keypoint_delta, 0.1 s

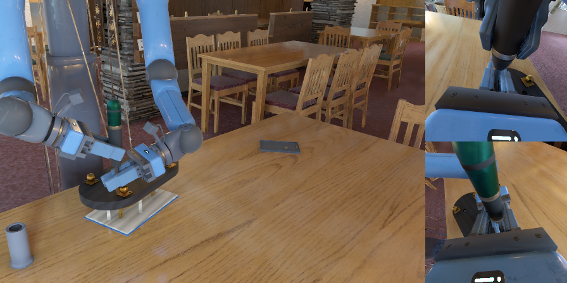R -207 358 795, 78 48 41, 46 1 -89, 30. L -224 434 785, -78 29 -55, -58 -1 82, 14. Base. Camera 573, 1 38 92, 100 -3 0

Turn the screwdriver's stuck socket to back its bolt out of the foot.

R506497499510504476483504529 L499500499509499486494499509 B500500500
